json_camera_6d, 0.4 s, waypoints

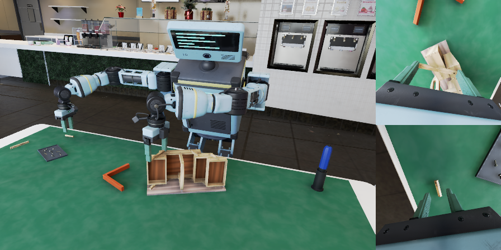R -681 20 1405, -3 93 38, -26 36 -90, 39. L -122 111 974, -4 92 38, 50 -31 81, 92. Base. Camera 1386, 3 -93 -38
{"right": {"position": [-0.681, 0.020, 1.405], "rotation": [0.965, 0.127, -0.232, -0.262, 0.357, -0.896], "gripper": 0.039}, "left": {"position": [-0.122, 0.111, 0.974], "rotation": [-0.865, -0.218, 0.452, 0.500, -0.312, 0.808], "gripper": 0.092}, "base": [0.000, 0.000, 0.000]}

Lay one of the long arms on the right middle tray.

{"right": {"position": [-0.682, 0.021, 1.405], "rotation": [0.965, 0.126, -0.232, -0.262, 0.358, -0.896], "gripper": 0.039}, "left": {"position": [-0.124, 0.114, 0.975], "rotation": [-0.864, -0.221, 0.453, 0.503, -0.317, 0.804], "gripper": 0.082}, "base": [0.000, 0.000, 0.000]}
